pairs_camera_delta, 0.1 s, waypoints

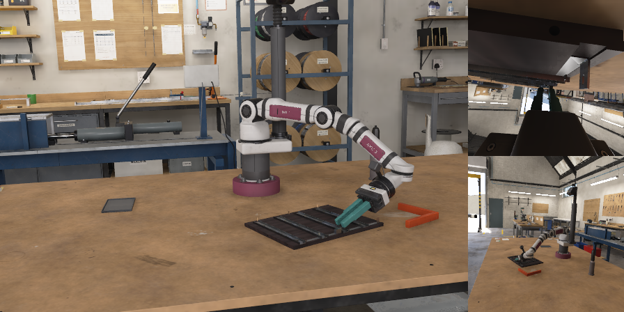R 288 173 1311, -77 53 -36, 52 18 -84, 11. Camera 447, -3 -98 -18

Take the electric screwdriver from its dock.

position x=+29 y=-47 z=+32 rotation rx=+6.3 ry=-0.6 rz=-2.5 grip=+4
